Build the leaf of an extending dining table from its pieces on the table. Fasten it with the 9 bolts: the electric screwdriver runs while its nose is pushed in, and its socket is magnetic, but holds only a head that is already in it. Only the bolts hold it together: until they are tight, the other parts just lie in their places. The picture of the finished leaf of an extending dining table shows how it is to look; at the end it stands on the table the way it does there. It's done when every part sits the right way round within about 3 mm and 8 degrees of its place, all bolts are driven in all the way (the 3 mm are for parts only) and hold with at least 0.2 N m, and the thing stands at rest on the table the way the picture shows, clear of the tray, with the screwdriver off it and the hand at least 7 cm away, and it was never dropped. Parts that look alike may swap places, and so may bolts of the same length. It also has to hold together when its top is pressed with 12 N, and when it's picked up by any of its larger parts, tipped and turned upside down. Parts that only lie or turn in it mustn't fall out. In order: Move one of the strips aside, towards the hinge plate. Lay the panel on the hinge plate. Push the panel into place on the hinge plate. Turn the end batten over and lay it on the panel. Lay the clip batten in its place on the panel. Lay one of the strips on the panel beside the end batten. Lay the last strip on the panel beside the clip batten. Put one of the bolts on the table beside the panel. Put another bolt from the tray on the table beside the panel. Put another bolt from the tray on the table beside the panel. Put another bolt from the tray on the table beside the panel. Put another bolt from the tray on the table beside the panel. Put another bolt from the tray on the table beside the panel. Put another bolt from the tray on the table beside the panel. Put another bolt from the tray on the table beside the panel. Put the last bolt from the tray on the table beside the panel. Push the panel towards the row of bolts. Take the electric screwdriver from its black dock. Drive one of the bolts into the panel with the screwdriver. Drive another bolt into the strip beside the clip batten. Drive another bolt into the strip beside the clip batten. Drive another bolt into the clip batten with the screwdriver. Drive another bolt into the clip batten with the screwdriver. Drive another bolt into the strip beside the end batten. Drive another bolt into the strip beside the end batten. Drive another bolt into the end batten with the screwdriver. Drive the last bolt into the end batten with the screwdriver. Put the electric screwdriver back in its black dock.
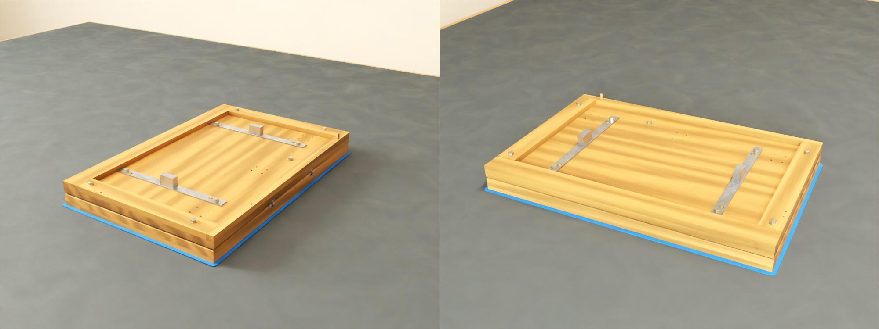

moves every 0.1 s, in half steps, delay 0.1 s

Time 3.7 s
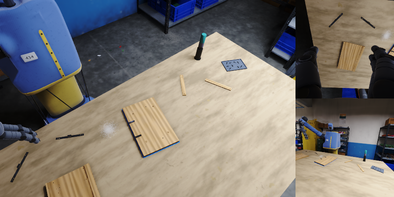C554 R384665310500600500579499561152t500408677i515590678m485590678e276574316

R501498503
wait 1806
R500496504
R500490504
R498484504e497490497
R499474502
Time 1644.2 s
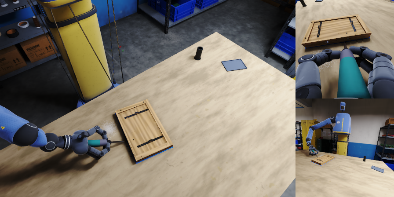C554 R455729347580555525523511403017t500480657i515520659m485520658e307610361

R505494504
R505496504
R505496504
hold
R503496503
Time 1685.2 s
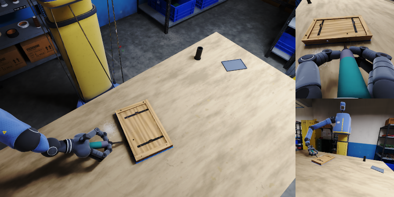C554 R457729345577555531532508406017t500480657i515520659m485519658e312610358

R503496503
hold
R500498504
R501498503502502501500
R501498503512510507500
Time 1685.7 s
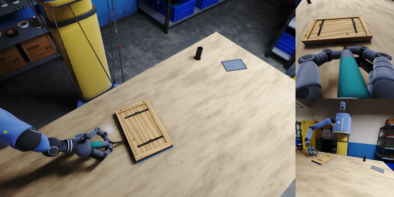C554 R457729346577555531532508406017t500480657i515520659m485519658e312610358

R503496503516512509500
R501496503487492495500
R501496503464474483500
R502496501480486490500
R501494503509506504500
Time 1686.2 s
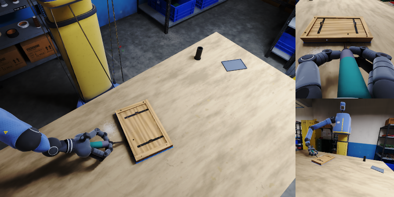C554 R457729345578555531537500407017t500480657i515520659m485519658e312610359

R498500504516510502500
R497502503510504496500
R496504500506500490500
R497504501505500487500e508516507
R497506501505500487500
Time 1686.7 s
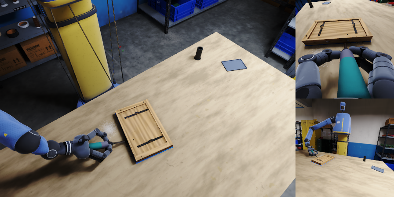C554 R457730345581548533533509406017t500480657i515520659m485519658e313613360

R497504501505500489500
R499502502504500491500
R499500502503500493500
R501500503502500494500
R501498503
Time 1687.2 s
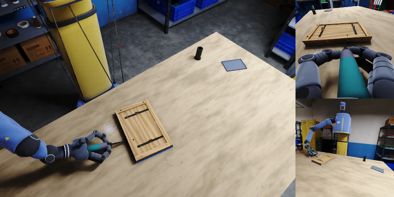C554 R456732345584541535534509406017t500480657i515520659m485519658e313616362

R499494502
R496494500
R489494495
R481494492
R478494491
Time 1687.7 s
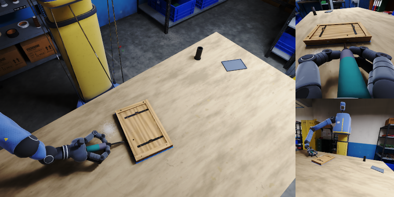C554 R454731344585540535534509406017t500480657i515520659m485519658e312616363

R479494494
R484494496
R490494498
R496496500
hold
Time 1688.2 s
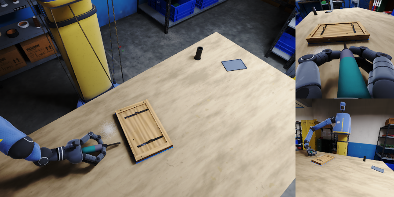C554 R450731342585540535534509406017t500480657i515520659m485519658e310615363

hold
Ri500490496
R499496502
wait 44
R501494503
R501488503
R499478502
R499462502
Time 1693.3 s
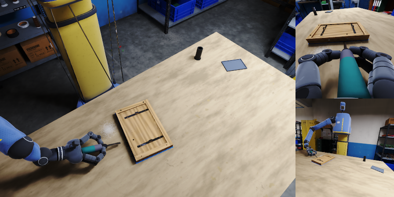C554 R450729342585540535534509406017t500480657i515520659m485519658e309614363

R501450503
R501444503e482470491
R499446502
R501456503
R500470504
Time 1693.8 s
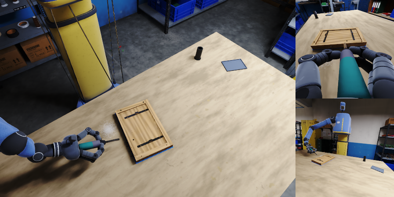C554 R450718342585540535534509406017t500480657i515520659m485519658e305608361

R501482503500500500500
R501492503
hold
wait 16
R499494502
R492488499500502496500
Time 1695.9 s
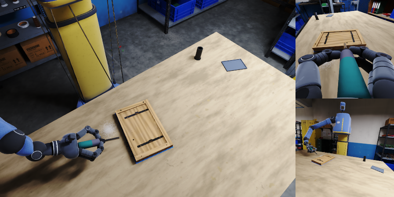C554 R450716342585540535534510406017t500480657i515520659m485519658e303607361

R481476494500504489500
R466458488499506480500
R456442482499510471500
R449438482501512466500
R451442482501512466500e457510537
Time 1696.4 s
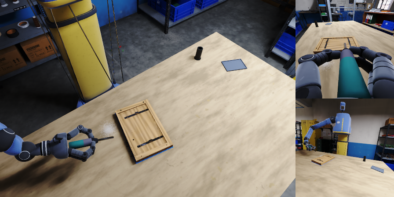C554 R442705338593523529529504404017t500480657i515520659m485519658e292606368

R463454485500508474500
R478468491499506482500
R490484498500504489500
hold
hold
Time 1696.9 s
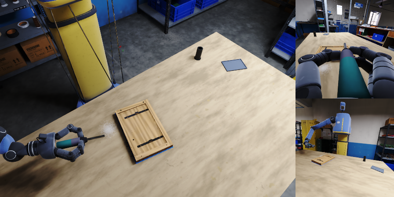C554 R436698336596509525525500403017t500480657i515519659m485519658e288606372

R501494503
hold
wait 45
R501498503499498502500
R506504502499496508500
R511512500498492514500
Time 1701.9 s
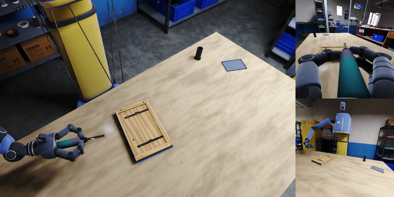C554 R436698336596509525525500403017t500480657i515519659m485519658e288607372

R517524500497486524500e531492472
R524534499495480533500e544494466
R526542500492476540500e560498458
R528544501491474544500
R525542502489474543500e585490446
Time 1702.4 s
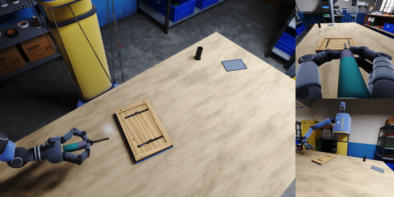C554 R441707335588530536537504407017t500480657i515519659m485519658e296606365

R523536501489478537500
R515526500493484527500
R510514502494490519500
R504504502495494511500
hold
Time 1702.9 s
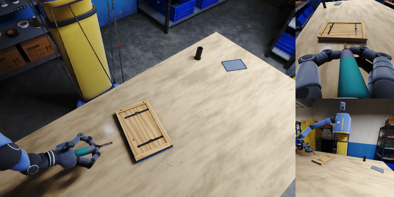C554 R445717335571553546549510414017t500480657i515519659m485519658e312604355

hold
hold
hold
hold
hold
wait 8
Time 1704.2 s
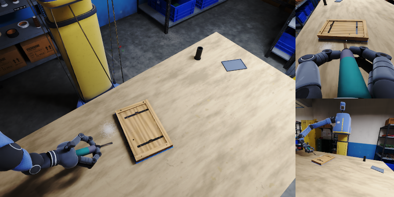C554 R445717335569555547550510414017t500480657i515519659m485519658e313604355

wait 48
R502498505500502500500
R507502509500506500500
R513512520500512500500
R519520527497518501500
R523524533497522501500
R525526534500522500500
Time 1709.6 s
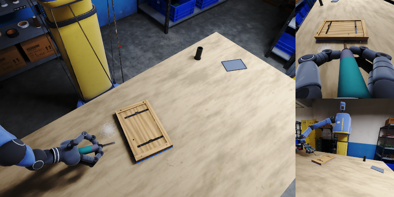C554 R448720338572555542544511411017t500480657i515519659m485519658e311607358

R521524528500518500500e489528521
R514520519500514500500
R507516509498508499500
R502514505498504499500
R501508503
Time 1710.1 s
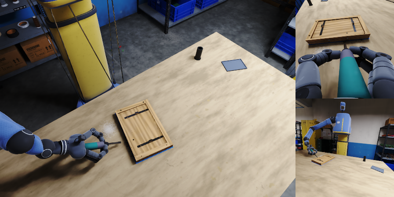C554 R453727343577555532531511406017t500480657i515519659m485519658e308613363

R499504502
hold
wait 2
R501496503
hold
hold
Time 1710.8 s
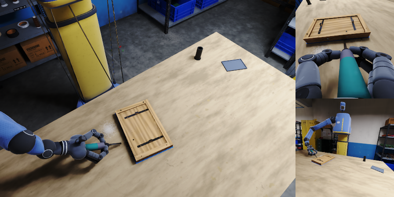C554 R453729343577555531531510405017t500480657i515519659m485519658e308614363

hold
hold
hold
hold
hold
hold
hold
hold
hold
hold
hold
hold
hold
hold
hold
hold
hold
hold
hold
hold
hold
hold
hold
Rm500489494
hold
hold
hold
hold
hold
hold
hold
hold
hold
hold
hold
hold
hold
Ri500490495
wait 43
R502494501
R504494500
R510494497
R515494495
R517494494
R516496498
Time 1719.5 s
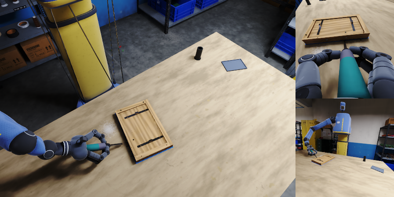C554 R455729342577555531531510405017t500480657i515519659m485519658e310615363

R516500504
R514500508
R513500510
R507498509
R500496511
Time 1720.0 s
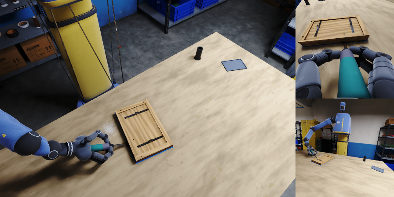C554 R459729343577555531531510405017t500480657i515519659m485519658e312617363

R494496509e499494497
R493496506
R492494503
R491494501
R491494496
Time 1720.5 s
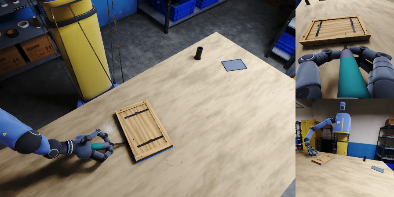C554 R458729344577555531531510405017t500480657i515519659m485519658e312616363

R491494496
R493494497
R494494498
R496496498
hold
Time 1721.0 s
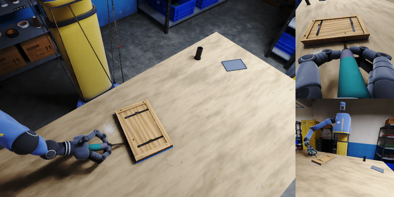C554 R456729343577555531531510405017t500480657i515519659m485519658e310615363

hold
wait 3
R497494503498498499500
R495494502493494497500
R493494501485490494500
R494496504480486492500
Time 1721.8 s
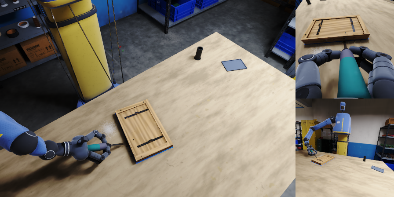C554 R455729342577555531533507406017t500480657i515519659m485519658e310614362

R494496504476484490500
R495498507474482489500
R493498506472480489500
R496498505473480487500
R497496503473482487500t500513493
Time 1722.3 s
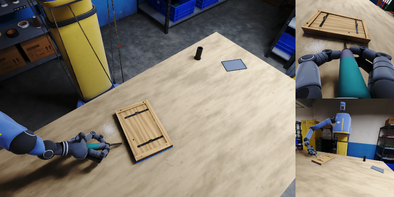C554 R453729343578554531547482414017t500480657i515519659m485519658e309612362

R496498505474482489500
R494498504476482490500e506490491
R496498505480486492500
R496498505485490494500
R498496504491494496500
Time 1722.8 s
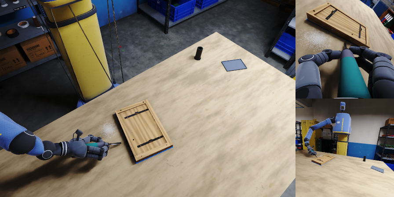C554 R452730344578553532556460427017t500480657i515519659m485519658e309611360

hold
hold
hold
hold
hold
hold
hold
hold
hold
hold
hold
hold
hold
hold
hold
hold
hold
hold
Ri500490496
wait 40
R499492502
R498488504
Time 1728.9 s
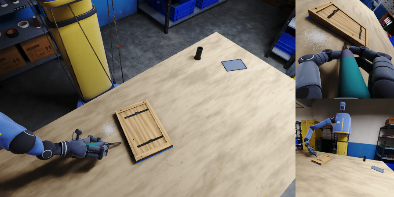C554 R452729344579553532557458430017t500480657i515519659m485519658e309611360

R498478504
R499470502
R502458501505504504500
R503452499513508510500
R504448500522514515500e494476489
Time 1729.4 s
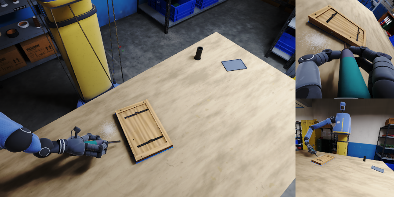C554 R452723344578554532556461427017t500480657i515519659m485519658e307608360

R505450498530520521500
R506466500535524525500
R505480498538524524500
R503498499539524522500
R503510499539524520500
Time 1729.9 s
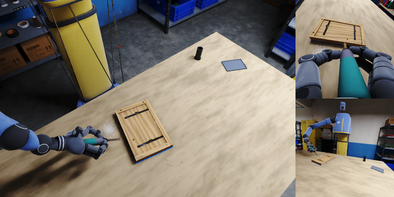C554 R453715342574559534542499409017t500480657i515520659m485519658e306605359

R504524500539524516500
R503536497535522514500
R502540501528516511500e531530504
R503536499519512508500
R502528501511508505500
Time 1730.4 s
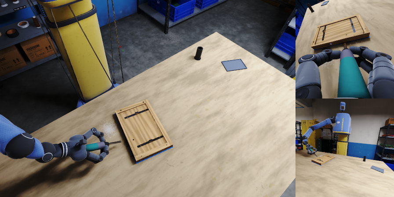C554 R454725342573556538525530408017t500480657i515520659m485519658e313612360

R500518504
R497510503
R498504504
R499500502
hold
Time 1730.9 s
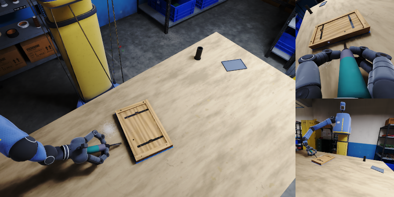C554 R454728342574556538524532408017t500480657i515520659m485519658e314614361

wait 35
Ri500490495
hold
hold
hold
hold
hold
hold
hold
hold
hold
hold
hold
hold
hold
hold
hold
hold
hold
hold
hold
hold
hold
R502496505
R504496506501502503500
R507498509
R507498509502502501500
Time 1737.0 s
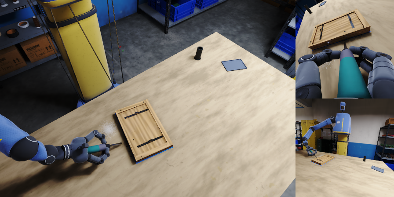C554 R454729342573556538522533408017t500480657i515520659m485519658e314615361

R507498509
R504498506
R502500505
R500500504
R501500503
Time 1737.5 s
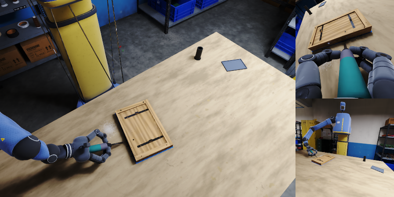C554 R456730343574556538522534408017t500480657i515520659m485519658e315616361

R499494502
R499492502
hold
hold
hold
hold
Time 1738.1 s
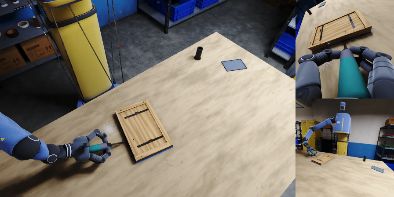C554 R456729343574556538522534408017t500480657i515520659m485519658e315616361

hold
R503492503
R504490506
R506492507
R506496507
R506496507
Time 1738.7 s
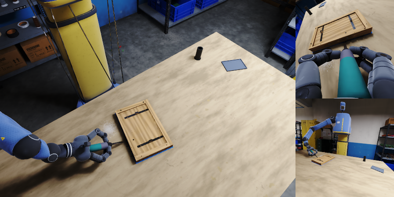C554 R456729344574556538522534408017t500480657i515520659m485519658e314616361

R505496504
R503496503
R503496503
R503496503
hold
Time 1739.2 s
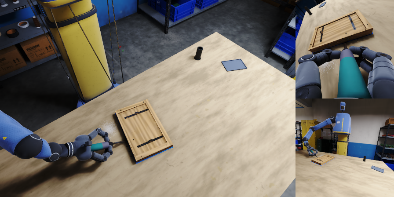C554 R458729345574556538522534408017t500480657i515520659m485519658e315616361

R501496503
R501498503499502502500
R501498503510508508500
R502496505519514512500
R503496503498500499500
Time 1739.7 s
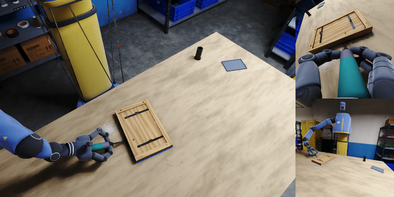C554 R458729345573556538515541410017t500480657i515520659m485519658e315617362

R500498504466476482500
R500498504474480485500
R501496503502502501500
R499498502516510504500
R499500502510504496500
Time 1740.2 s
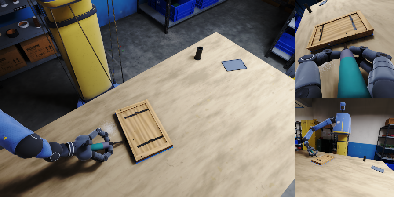C554 R458729345574556538523532408017t500480657i515519659m485519658e315617362

R497504501501498487500
R497506501496494483500
R497506501495492481500
R499506502493492480500
R498504504492492482500
